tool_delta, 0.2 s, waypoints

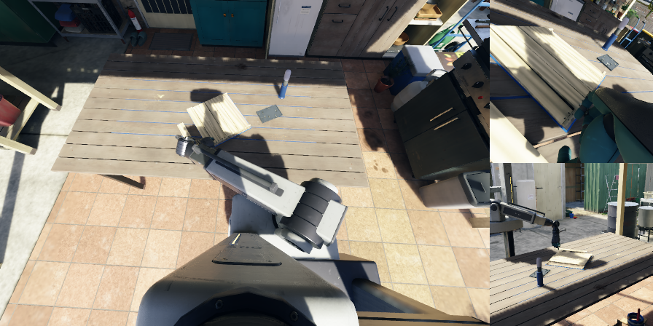R -224 850 424, -15 99 5, 72 8 69, 25, tips 17 17 107, 17 79 105, 6 36 87, -9 31 78, -18 32 70. Base. Camera 884, 0 93 36, 100 0 0

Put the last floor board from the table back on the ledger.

R546485508498512508499t500500500i500500500m500500500r500500499l500500500 B500500500
